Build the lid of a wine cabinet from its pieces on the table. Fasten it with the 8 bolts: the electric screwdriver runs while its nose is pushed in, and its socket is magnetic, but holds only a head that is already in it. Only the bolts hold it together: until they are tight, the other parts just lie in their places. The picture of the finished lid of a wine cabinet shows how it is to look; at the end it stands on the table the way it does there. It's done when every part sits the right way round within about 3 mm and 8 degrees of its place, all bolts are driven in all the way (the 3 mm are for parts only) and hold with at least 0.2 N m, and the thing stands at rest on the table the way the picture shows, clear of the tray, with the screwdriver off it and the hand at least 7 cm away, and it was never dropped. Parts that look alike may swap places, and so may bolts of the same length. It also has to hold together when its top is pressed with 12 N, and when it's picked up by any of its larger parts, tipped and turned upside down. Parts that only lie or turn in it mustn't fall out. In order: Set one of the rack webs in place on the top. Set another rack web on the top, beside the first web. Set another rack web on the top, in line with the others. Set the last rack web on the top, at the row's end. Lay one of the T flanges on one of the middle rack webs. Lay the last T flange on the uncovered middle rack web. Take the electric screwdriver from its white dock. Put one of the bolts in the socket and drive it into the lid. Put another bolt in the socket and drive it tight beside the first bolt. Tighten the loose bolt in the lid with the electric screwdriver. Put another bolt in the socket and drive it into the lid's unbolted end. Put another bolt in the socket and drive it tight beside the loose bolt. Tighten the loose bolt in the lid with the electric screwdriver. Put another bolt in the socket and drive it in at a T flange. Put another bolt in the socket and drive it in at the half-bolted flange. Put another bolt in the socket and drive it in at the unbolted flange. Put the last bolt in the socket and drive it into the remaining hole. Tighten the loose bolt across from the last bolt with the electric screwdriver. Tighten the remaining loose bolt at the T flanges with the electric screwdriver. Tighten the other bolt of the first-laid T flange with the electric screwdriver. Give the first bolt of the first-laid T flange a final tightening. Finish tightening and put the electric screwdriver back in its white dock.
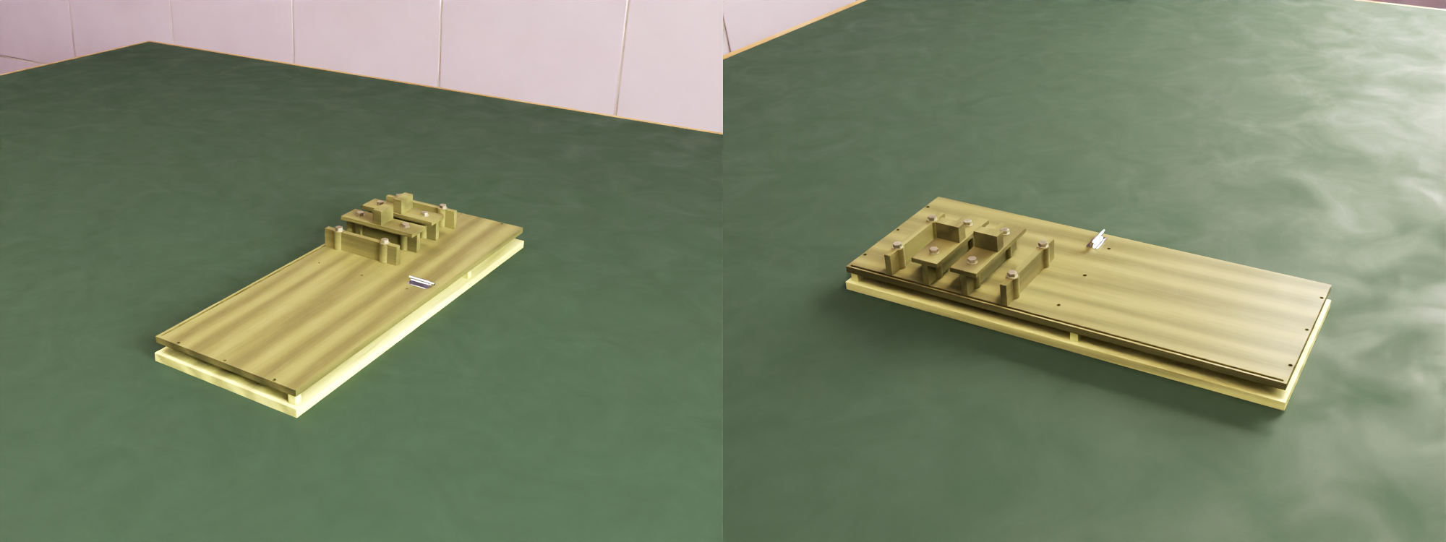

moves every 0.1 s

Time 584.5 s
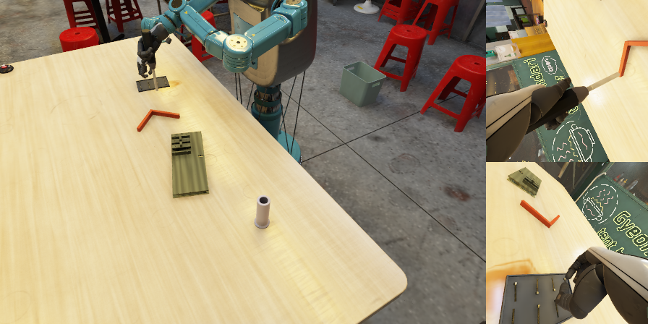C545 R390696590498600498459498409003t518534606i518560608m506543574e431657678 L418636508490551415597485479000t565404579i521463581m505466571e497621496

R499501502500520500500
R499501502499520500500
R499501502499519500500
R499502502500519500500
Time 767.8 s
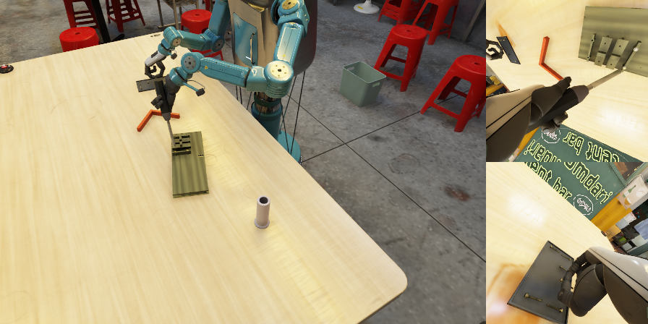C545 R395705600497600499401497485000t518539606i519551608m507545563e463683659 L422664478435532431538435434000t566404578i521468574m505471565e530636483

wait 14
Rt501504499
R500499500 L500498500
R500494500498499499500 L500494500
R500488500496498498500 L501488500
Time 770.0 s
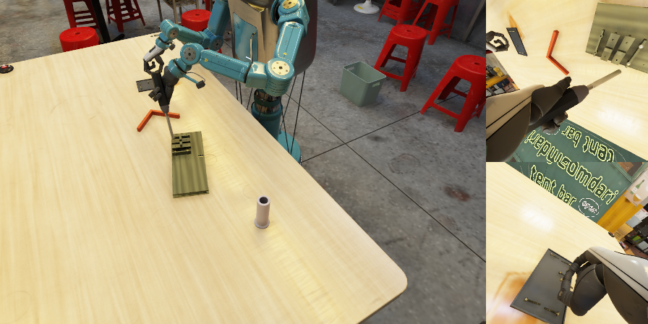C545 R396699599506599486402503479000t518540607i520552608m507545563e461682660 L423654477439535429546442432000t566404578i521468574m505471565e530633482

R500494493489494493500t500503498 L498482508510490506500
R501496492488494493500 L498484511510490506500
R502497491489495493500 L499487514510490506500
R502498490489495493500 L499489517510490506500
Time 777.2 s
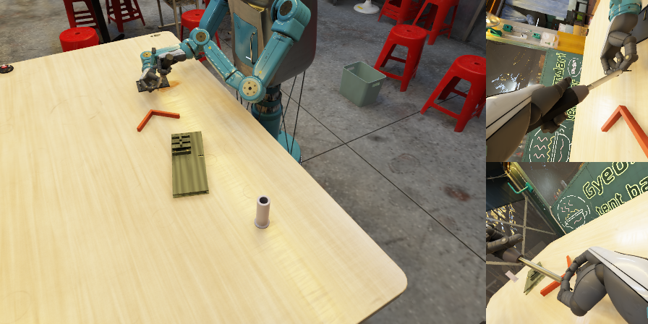C545 R409694559576520438436505424000t518539607i520551608m507545563e449675643 L422667533468574441594534492000t567404578i521468574m504471565e511667517

Rm500500501 L495496503496503498500
Rm500500502 L493493505494503496500
R501499499 L491491506493503494500
L490490508492504493500
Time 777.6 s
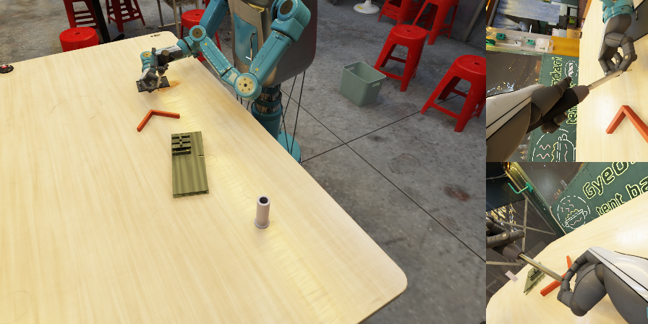C545 R409694559576520438436505424000t518539607i519552607m507545564e449675643 L418664535470571436595527485000t567404578i521468574m504471565e507665517

L491491509491504493500
Ri500497499 L491492510491503494500
R500500500m500500501 L491492510491503494500
R500499500 L490493510491503494500e482486505
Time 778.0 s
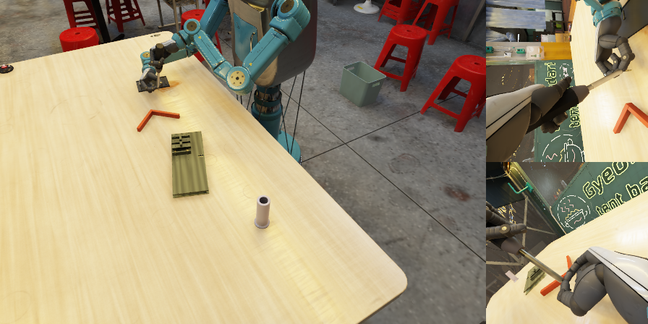C545 R409694559576519438436505424000t518538607i519551607m507545565e449675643 L415661538473564428596515477000t567404578i521468574m504471565e500660520

Rt501505497 L491493510491503494500
Rm500500499 L492495507493505496500
L495497504495510500500
R500500500 L496499501497513503500
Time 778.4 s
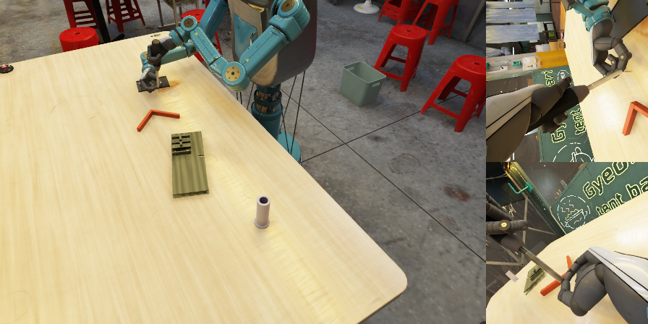C545 R409694559576519438436505423000t517539607i519551607m507545564e449675643 L411659541467558426594509466000t567404578i521468574m504471565e496656520

Ri501496498 L496499500497515503500
R500499500 L495499501497516503500
Rm500500499 L495498501497516504500
L496499502497516504500
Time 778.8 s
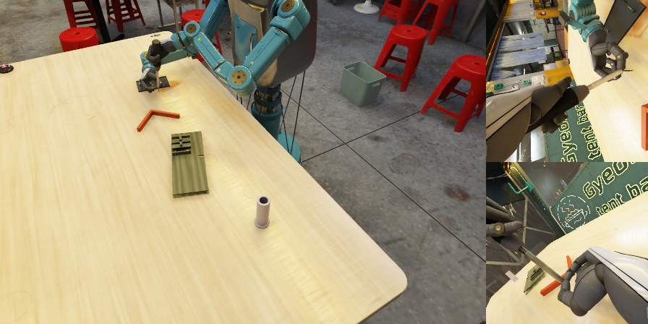C545 R409694559576520438436505424000t517539607i520551607m507545564e449675643 L409658541448553433583512446000t567404578i521468574m504471565e501656513

R500500500 L496499502497516504500
Rm500500499 L496499503497517504500
L496498503497517504500
L496498503497516503500
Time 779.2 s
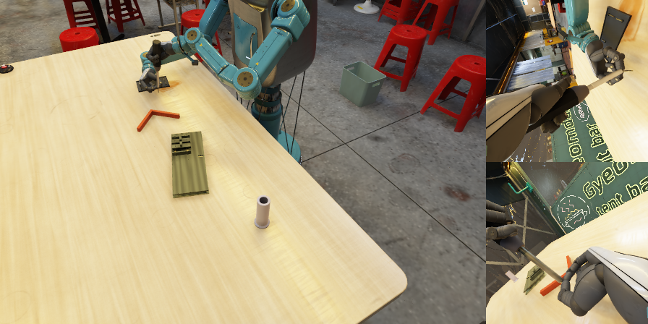C545 R409694559576520438436504424000t517539607i520551607m507545563e449675643 L406657543431547445567513427000t567404578i521468574m504471565e506654505

Rt502505497 L496499503497516503500
L496499504497516504500
Rt500503498 L497499504497516504500
Rt500504498m500500501 L497499505497516504500
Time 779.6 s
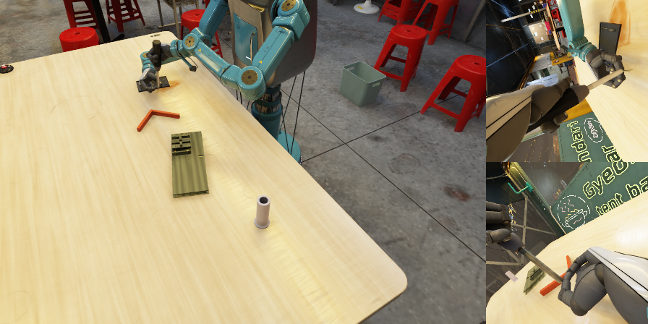C545 R409694559576519438436505424000t517540606i520550607m507545563e449675643 L404656546418541461548512413000t567404578i521468574m504471565e509650499

Rt501504498 L497498505497516504500
Ri500496498 L497499503497512503500
Rm500500499
L499500500500502500500
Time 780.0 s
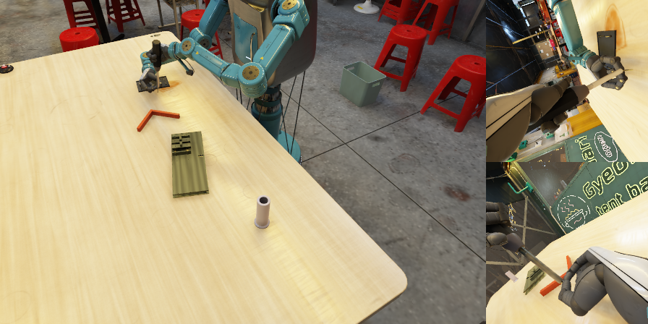C545 R408694559576520438436505424000t517540606i519550607m507545563e449675643 L403656547412538472535511407000t567404578i521468574m504471565e510644495

hold
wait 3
R501500500t501503498i500497498m500500501
Rt501500499i500502499m500500502
Rt501495500i499508500m500499506
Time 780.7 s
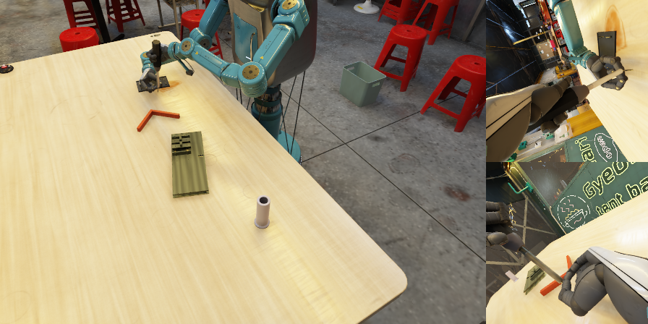C545 R409694559576520438436505423000t517540605i519552607m507545564e449675643 L403656547412538472534511407000t567404578i521468574m504471565e510643495

Rt501493501i499509501m499499510
R500500500t501493501i499507501
hold
Rt500499500m500500502
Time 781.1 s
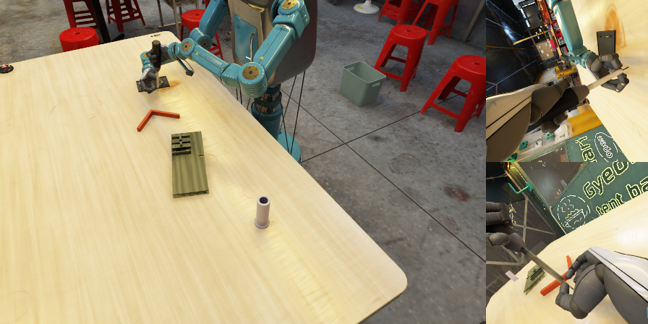C545 R409694559576520438436505423004t518533606i518560608m506543573e449675643 L403656547412538472534511407000t567404578i521468574m504471565e510644495

hold
Rm500500501
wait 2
R499500501 L501498500
R497499502 L501496499
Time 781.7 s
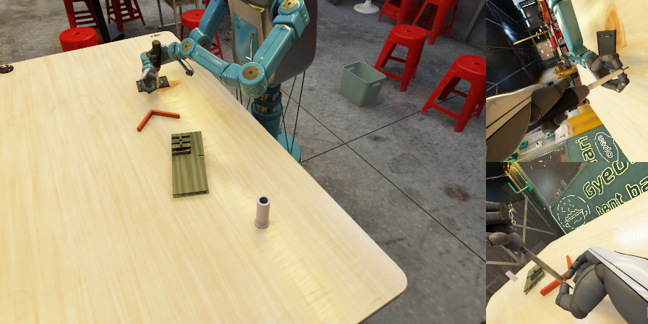C545 R409694559576520438436505424003t518533606i518560608m506543574e449675643 L403656547412537472534511407000t567404578i521468574m504471565e510644495

R495498504 L502493498
R494497505 L502491498
R494497506 L502490498
R494497506 L502490498
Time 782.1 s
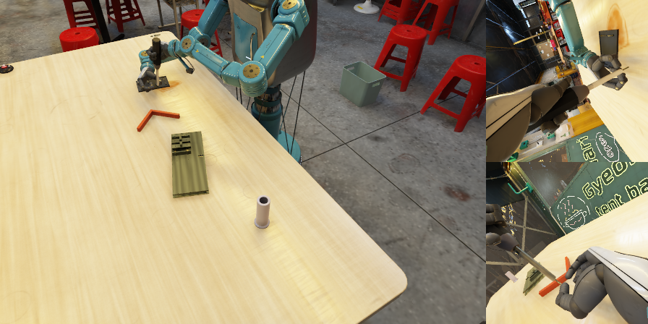C545 R406693561576520438436505423003t518533606i518560608m506543574e447674644 L404653546412537472534511407000t567404578i521468574m504471565e511642493

R495498505 L502491498
R496499503 L501493499
hold
hold
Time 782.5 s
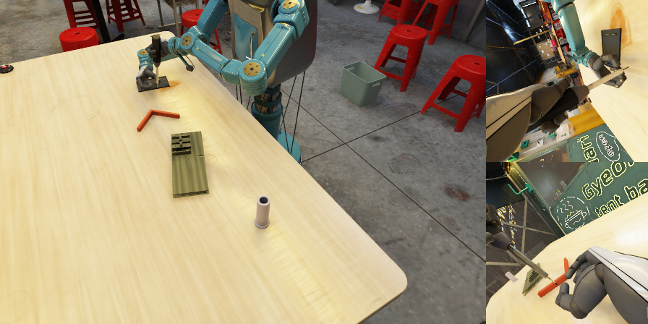C545 R405692562576520438436505424003t518533606i518560608m506543574e446674644 L404650546412537472534511407000t567404578i521468574m504471565e511640493

hold
L501499500
hold
hold
hold
L500500500
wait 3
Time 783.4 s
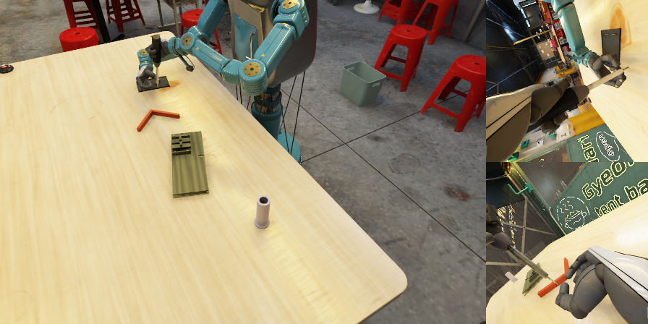C545 R405692562576520438436505424003t518533606i518560608m506543574e446674644 L404650546412537472534511407000t567404578i521468574m504471565e511640493

hold
hold
hold
hold
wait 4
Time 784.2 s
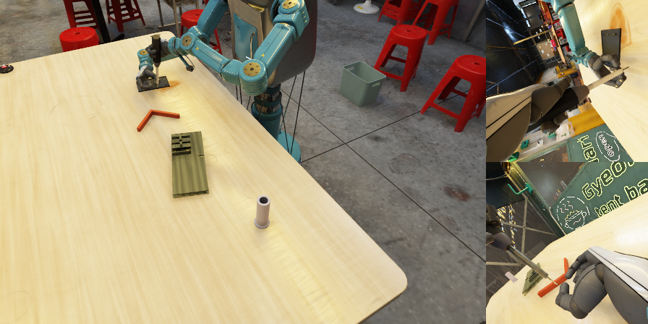C545 R405692562576520438436505424003t518533606i518560608m506543574e446674644 L404650546412537472534511407000t567404578i521468574m504471565e511640493

hold
hold
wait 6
R500499501 L501498500
R497499507503501503500 L502491498499499499500
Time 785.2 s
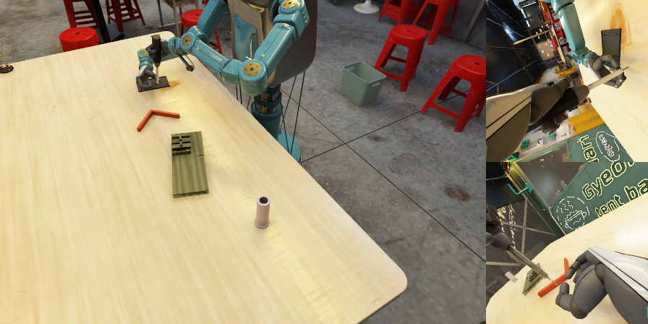C545 R404692563576520438436505424003t518533606i518560608m506543574e446674644 L405650546412537472534511407000t567404578i521468574m504471565e511640492

R493500513507502506500e498501518 L504484494
R489499519511504509500 L508479484499496497500
R488498523513505511500 L513479472498493495500e512475484
R489497524514505512500 L516482461497492495500
